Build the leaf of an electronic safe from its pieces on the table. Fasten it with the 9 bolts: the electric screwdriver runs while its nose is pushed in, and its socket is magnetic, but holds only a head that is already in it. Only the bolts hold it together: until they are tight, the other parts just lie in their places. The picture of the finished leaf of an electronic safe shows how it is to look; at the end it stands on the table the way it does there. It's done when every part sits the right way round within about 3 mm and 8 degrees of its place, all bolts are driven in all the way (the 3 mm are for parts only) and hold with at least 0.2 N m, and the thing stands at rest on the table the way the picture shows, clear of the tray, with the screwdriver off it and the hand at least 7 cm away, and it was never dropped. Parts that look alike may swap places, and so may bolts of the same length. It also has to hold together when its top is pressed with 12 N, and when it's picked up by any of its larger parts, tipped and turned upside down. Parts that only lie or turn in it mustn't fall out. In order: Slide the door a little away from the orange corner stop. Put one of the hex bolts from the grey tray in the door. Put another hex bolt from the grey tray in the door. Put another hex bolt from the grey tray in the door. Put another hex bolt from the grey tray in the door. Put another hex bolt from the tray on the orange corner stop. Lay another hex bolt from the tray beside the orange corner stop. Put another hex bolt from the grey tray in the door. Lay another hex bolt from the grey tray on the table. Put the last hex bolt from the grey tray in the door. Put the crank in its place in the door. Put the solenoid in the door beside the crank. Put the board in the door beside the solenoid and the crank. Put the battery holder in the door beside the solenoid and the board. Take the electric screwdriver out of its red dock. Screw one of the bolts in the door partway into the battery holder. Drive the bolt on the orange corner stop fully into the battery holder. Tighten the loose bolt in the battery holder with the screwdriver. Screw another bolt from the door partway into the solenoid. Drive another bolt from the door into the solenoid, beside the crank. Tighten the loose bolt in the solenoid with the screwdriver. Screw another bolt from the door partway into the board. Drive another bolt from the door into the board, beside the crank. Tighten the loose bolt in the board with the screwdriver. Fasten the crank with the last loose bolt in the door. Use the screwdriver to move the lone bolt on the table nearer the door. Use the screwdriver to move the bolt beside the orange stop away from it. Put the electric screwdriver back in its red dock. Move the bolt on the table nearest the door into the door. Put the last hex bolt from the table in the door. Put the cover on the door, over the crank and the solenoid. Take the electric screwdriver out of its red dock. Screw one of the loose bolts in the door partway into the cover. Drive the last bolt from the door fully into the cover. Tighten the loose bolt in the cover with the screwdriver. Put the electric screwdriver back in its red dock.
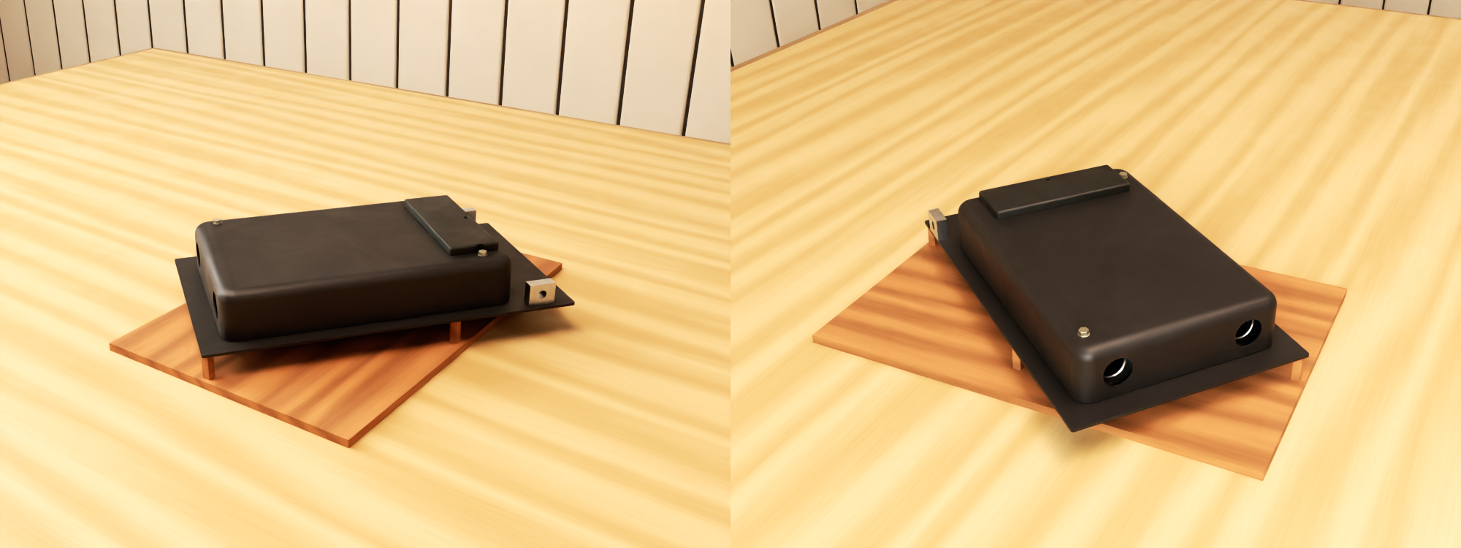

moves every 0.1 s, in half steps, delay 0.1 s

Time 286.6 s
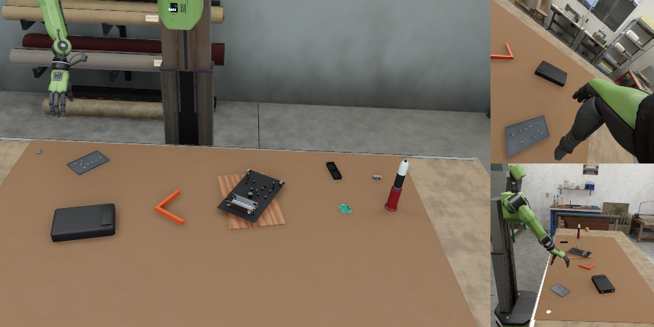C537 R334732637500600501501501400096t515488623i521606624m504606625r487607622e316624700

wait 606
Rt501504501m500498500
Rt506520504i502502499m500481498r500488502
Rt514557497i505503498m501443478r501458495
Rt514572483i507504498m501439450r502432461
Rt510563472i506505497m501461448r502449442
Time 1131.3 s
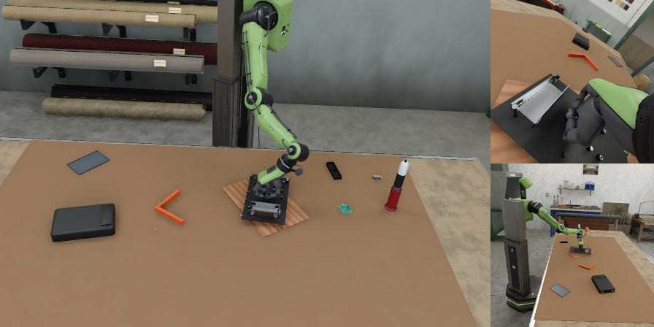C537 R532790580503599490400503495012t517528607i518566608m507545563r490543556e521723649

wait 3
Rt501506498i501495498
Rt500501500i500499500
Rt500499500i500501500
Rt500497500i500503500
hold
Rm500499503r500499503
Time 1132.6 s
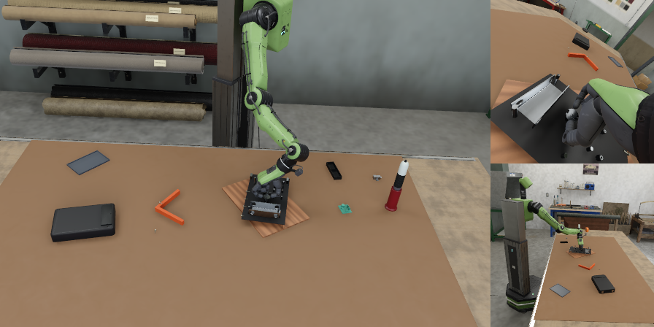C537 R531790580503599490400503495016t517525607i518569608m507543569r490541561e521723649

Rt500500499r500500503
hold
R502496500
R500488500
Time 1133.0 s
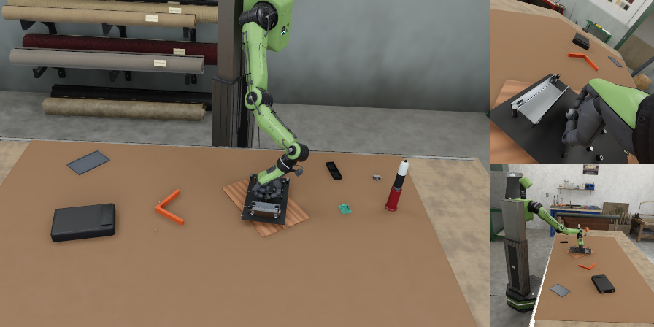C537 R531790580503599490400503495016t517525606i517569608m507543574r490540566e521723649

R500478500500500502500
R498472502498500504500
R500470504492500504500
R500470506482502501500
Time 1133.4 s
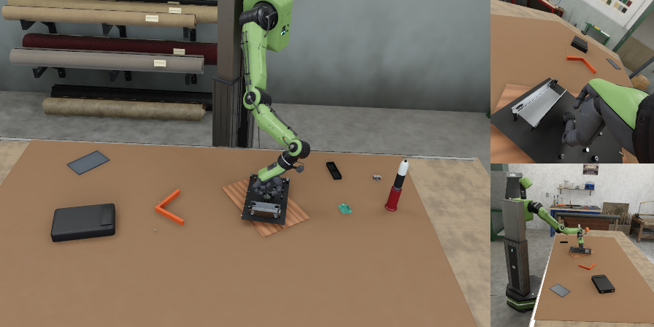C537 R531785580501599489400501494016t517525606i517569608m507543574r490540566e519723649

R498470510474502499500
R499470518470500497500
R501474520472498495500
R501486514
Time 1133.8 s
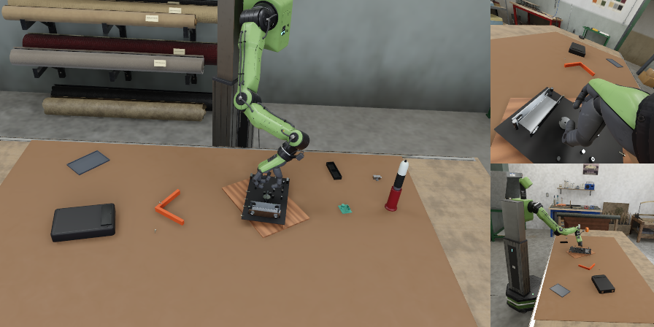C537 R531778582503595468400501494016t517525606i517569608m507543574r490540566e507728653

R502496504494500498500
R502502500
hold
hold
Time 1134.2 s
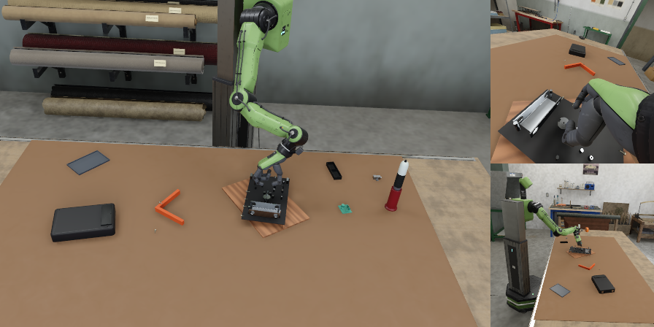C537 R532778583504594466400502495016t517525606i517569608m507543574r490540566e505728654

hold
hold
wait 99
R500492500t500505500i500495500
R500476498498500502500
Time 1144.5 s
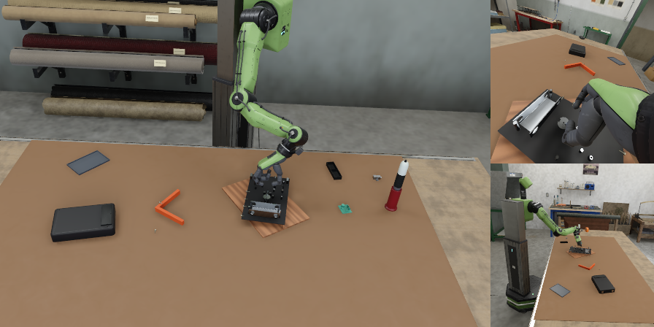C537 R532778583504594466400502494016t517525606i517569608m507543574r490540566e505728654

R500458496498500504500i500495500
R500448498498500504500i500498500
R502446500498500504500t500501500
R502450502498500504500t500500499i500496498
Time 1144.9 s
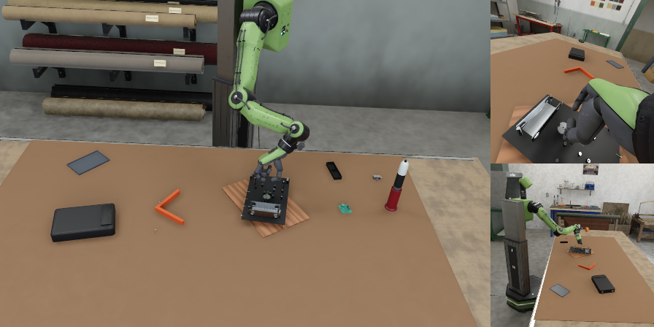C537 R532769582502593464400499494008t517530606i518563608m507543574r490540566e504726652

R500460502498500504500t501505497i502492496m500500497r500500497
R500478502t500500501i500501500m499500500r500500501
Rr500500501
Rt500498502i499504502
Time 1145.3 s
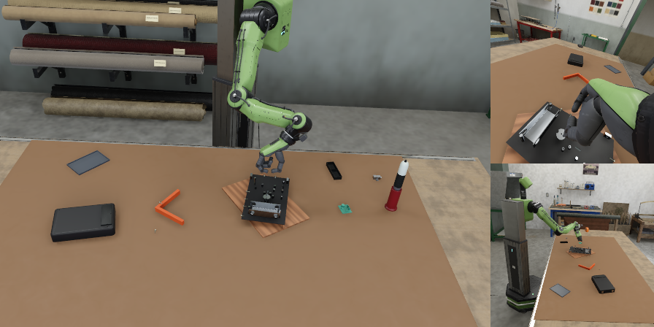C537 R532762583500593463400498494004t518532606i519560606m506543573r490540565e503724651

hold
hold
B500500503
R510500502500498498500 B500500513
R526498505502494494500 B500500529
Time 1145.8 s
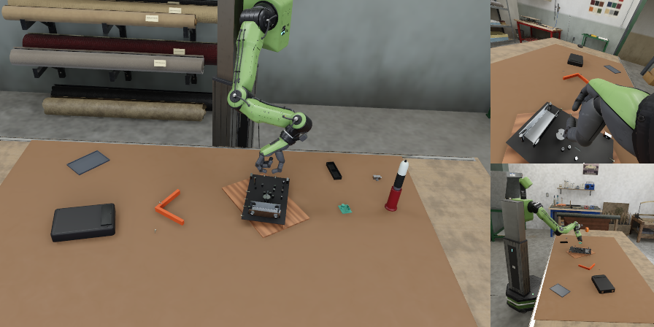C537 R533763583500593463400498494007t518531607i518563608m506543574r490540566e505724650

R548494510504488492500 B500500544
R557492514505484490500 B500500556
R554494518505486490500 B500500566
R546496517505488491500 B500500573
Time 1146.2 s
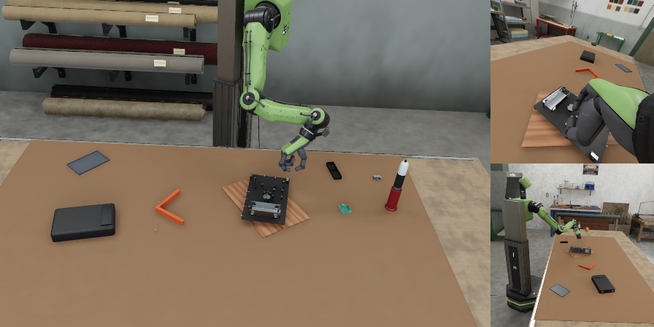C537 R559762587511594467403503476007t518531607i518563608m506543574r490540566e519725650

R536496515504490493500 B500500577
R524498512503492497500 B500500576
B500500573
R498500499500500500500 B500500567
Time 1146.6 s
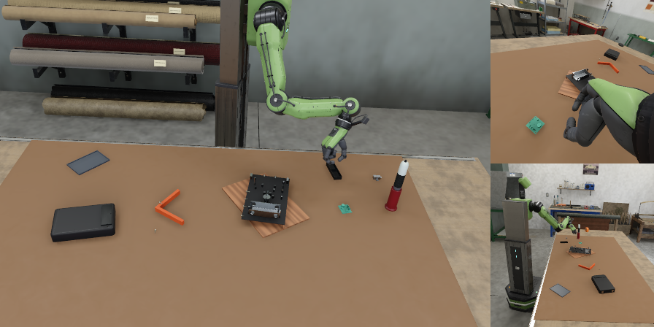C537 R602761604524594475414508450007t518531607i518563608m506543574r490540566e545727655

R487500490497504501500 B500500557
R478502482495508502500 B500500545
R467504473493512505500 B500500531
R459506467491514507500 B500500516
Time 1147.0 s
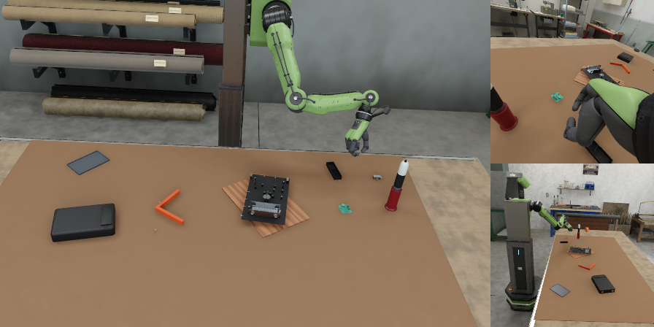C537 R625761619526594477422507438007t518531607i518563608m506543574r490540566e561726659

R456504461491514506500
R460504465491514506500
R471504475494510506500
R484502485
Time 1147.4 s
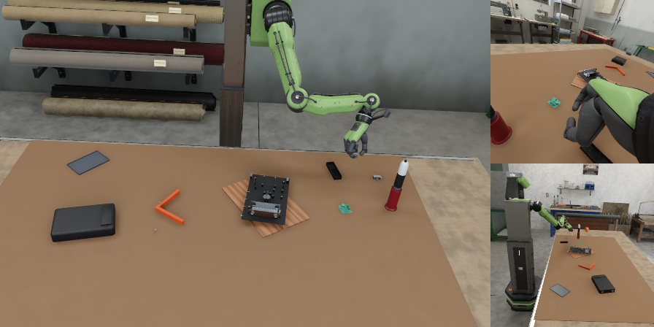C537 R620762614520593470418500443007t518531607i518563608m506543574r490540566e560725657

R493500496499502502500
hold
hold
hold
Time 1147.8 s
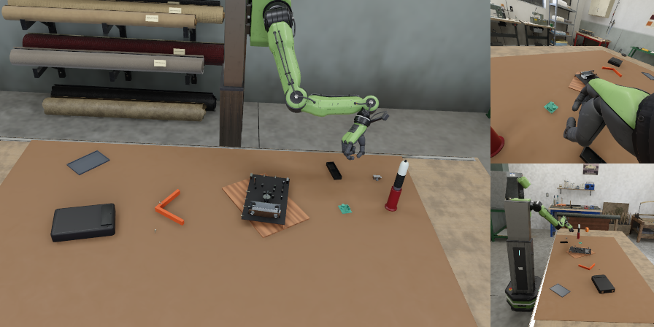C537 R618763612518593468416497445007t518531607i518563608m506543574r490540566e559724657

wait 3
B505500500
B517500500
B533500501
B546500501
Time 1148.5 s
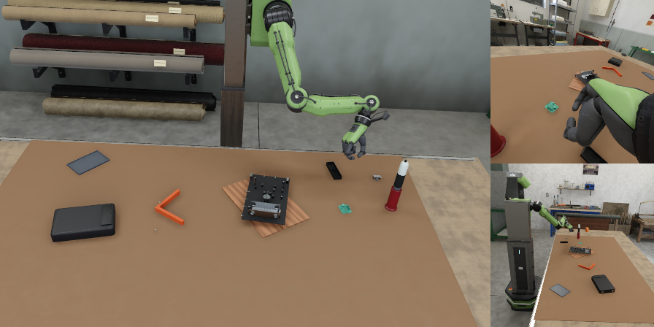C537 R619762612518593468416498445007t518531607i518563608m506543574r490540566e562724657

R509504501 B555500501
B557500501
B553500501
B543500501
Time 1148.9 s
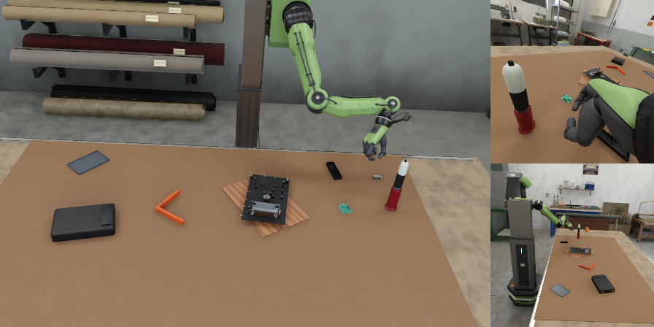C537 R645763612518593468417497445007t518531607i518563608m506543574r490540566e588724657

B529500500
hold
hold
hold
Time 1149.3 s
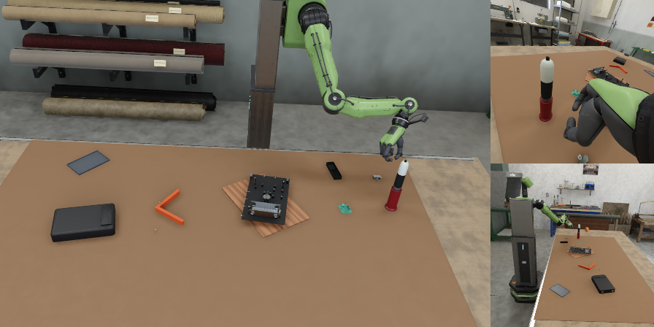C537 R656763612518593468417497445007t518531607i518563608m506543574r490540566e596724657

hold
hold
hold
hold
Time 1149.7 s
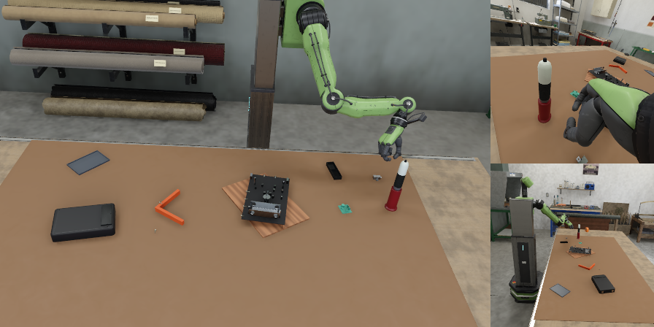C537 R654763612518593468417497445007t518531607i518563608m506543574r490540566e596724657

hold
hold
hold
hold
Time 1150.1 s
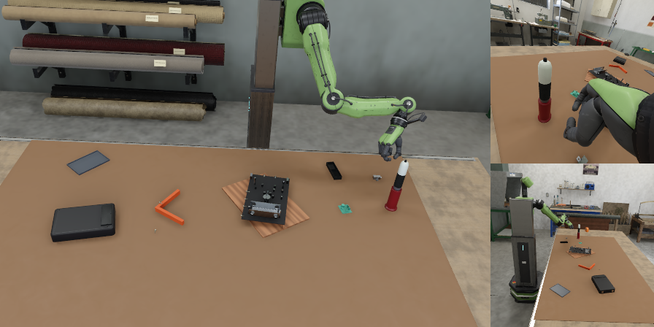C537 R654763612518593468417498445007t518531607i518563608m506543574r490540566e596724657

hold
hold
hold
hold
